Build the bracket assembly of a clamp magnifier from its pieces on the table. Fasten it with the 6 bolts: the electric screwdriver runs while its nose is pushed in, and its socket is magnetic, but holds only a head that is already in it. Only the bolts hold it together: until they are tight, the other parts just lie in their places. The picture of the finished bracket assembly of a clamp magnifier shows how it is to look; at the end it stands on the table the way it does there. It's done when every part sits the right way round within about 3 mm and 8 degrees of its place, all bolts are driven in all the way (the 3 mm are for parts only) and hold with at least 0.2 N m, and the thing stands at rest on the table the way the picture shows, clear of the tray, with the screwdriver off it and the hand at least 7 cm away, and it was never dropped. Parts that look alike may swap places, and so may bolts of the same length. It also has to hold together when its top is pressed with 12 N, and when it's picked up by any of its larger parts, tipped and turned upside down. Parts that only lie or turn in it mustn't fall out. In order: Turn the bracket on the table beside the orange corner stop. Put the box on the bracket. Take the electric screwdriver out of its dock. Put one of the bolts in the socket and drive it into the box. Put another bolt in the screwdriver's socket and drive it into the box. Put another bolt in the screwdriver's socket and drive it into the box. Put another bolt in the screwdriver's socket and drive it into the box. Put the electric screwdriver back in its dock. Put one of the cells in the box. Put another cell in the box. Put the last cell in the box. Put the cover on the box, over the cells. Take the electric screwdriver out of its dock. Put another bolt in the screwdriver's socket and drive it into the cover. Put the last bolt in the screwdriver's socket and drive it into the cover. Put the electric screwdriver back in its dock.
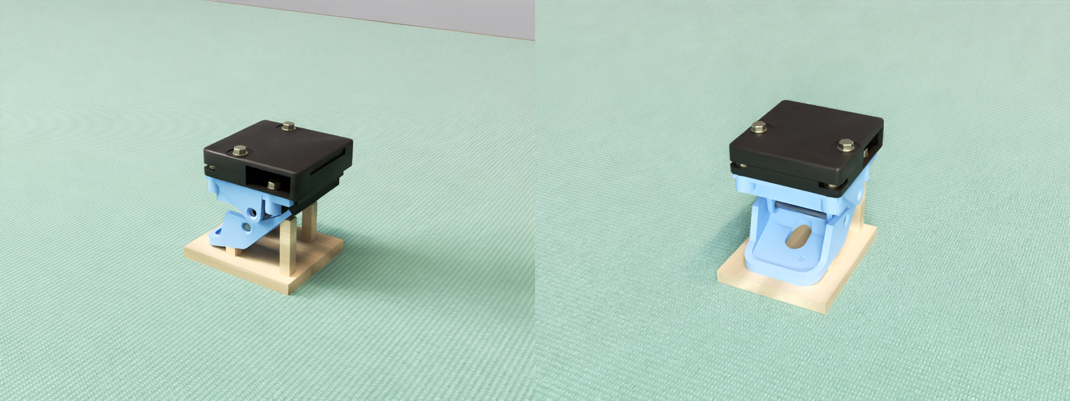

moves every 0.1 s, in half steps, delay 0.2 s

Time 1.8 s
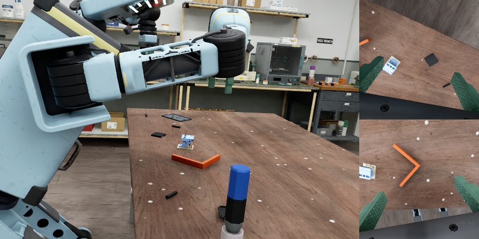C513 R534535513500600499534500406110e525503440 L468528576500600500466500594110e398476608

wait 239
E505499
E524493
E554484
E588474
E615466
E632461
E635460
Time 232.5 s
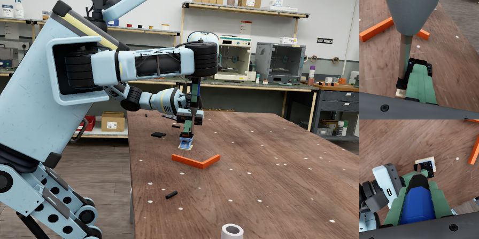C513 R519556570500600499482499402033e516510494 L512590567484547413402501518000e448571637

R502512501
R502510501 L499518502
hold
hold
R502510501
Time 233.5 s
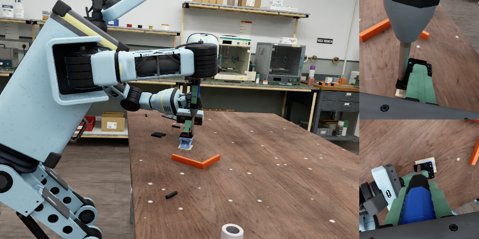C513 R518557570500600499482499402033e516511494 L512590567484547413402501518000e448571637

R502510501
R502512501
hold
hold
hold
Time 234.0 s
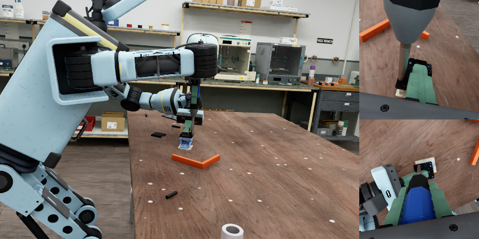C513 R518558570500600499482499402033e516511494 L512590567484547413402501518000e448571637

hold
hold
hold
R500512500
hold
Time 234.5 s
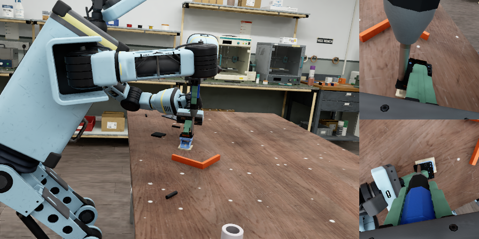C513 R518558570500600499482499402033e516511494 L512590567484547413402501518000e448571637

R502510501
hold
hold
R502512501
hold
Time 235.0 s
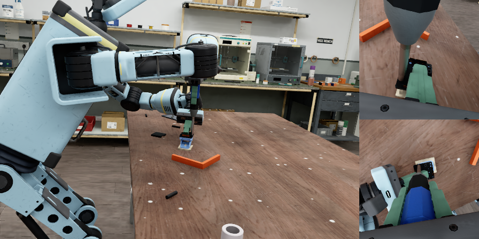C513 R518558570500600499482499402033e516511494 L512590567484547413402501518000e448571637

hold
hold
hold
hold
hold
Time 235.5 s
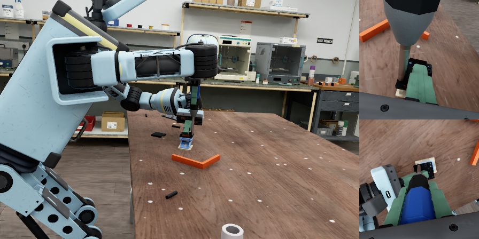C513 R518558570500600499482499402033e516511494 L512590567484547413402501518000e448571637

R502512501
hold
hold
hold
hold
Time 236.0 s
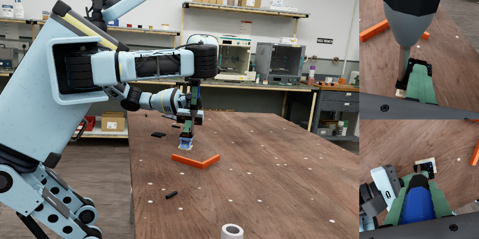C513 R518558570500600499482499402033e516511494 L512590567484548413402501518000e448571637

hold
hold
hold
hold
R500512500
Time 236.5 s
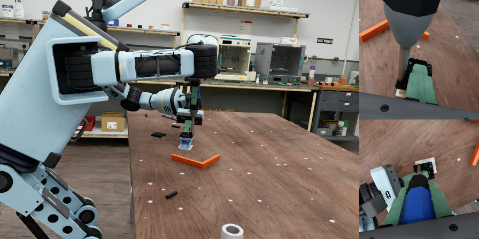C513 R518558570500600499482499402033e516512494 L512590567484547413402501518000e448571637

hold
hold
R502510501
hold
Re506574508
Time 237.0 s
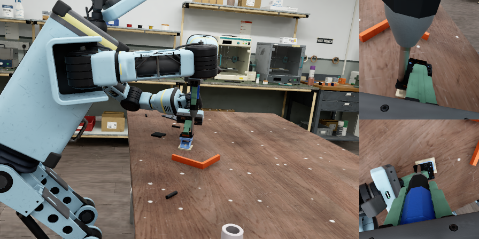C513 R518559570500600499483500402033e516512494 L512590567484548413402501518000e448571637

hold
hold
hold
hold
hold
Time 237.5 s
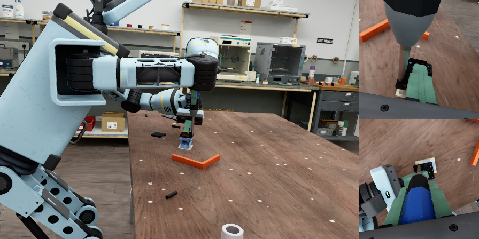C513 R518559570500600499482499402033e517520495 L512590567484547413402501518000e448572638

hold
R502508501e501498496
R502506501e499490496
R502502501
R502494501e499482496
R500484500 L499516502
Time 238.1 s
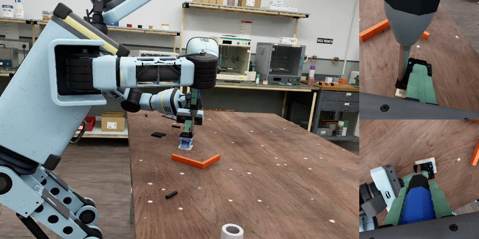C513 R518558570500600499482499402033e517519495 L512590567484548414402501518000e448572638

R500468500 L499514502
R500448500e493456502 L499508502
R500446500e491446501 L502498505e499488502
R501446503 L504482514
R500456500e490462503 L504466525
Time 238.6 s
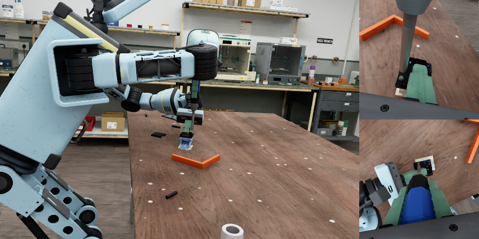C513 R518550570500600500482500402033e516512495 L512590568484548414402500518000e448571638

R499460502 L509450539504498501500
R500476500e494474500 L505460551507494511500
R500486500 L506470561510486520500
L502484566515478531500
L499498570521468543500
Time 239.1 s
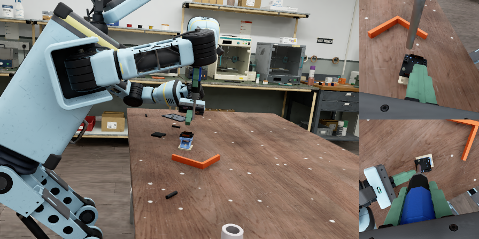C513 R519540570500600499482499402033e514502495 L514580578484551415401494514000e449566642

L498502571526462552500
L495504575528458552500
L493504574528456552500
L492508576528452552500
L492506576527450550514
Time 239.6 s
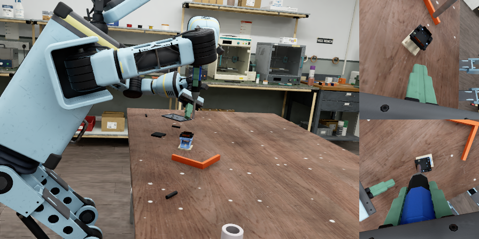C513 R519540570500600499482499402033e514501495 L513580598487563423415453476000e446558652

L492504576528448548506
L493504574526446545500
L494502572525448543500
L494504572524448540505
L493504574525444538500
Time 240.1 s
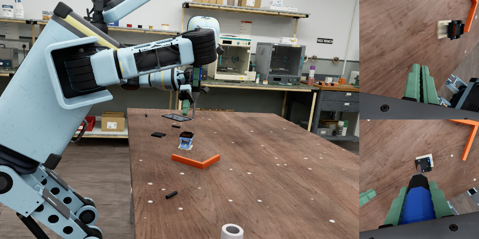C513 R519540570500600499482499402033e514501495 L511581618490576435466436431002e441550660

L493504574526440539500
L495502575525438537500
L494502576526438535504
L494502576525436532500
L496502577523434530500
